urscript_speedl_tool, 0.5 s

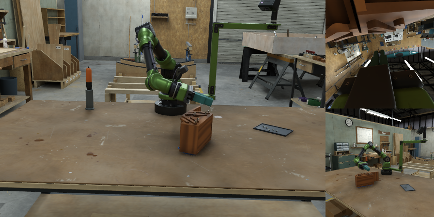R 183 296 1209, 95 30 -10, 10 -1 99, 6. Camera 473, 1 26 97, 100 -3 0

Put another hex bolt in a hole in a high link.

speedl(in_tool([0.064, -0.051, -0.125, -0.03, -0.42, -0.02]), a=5)
rq_move(255)
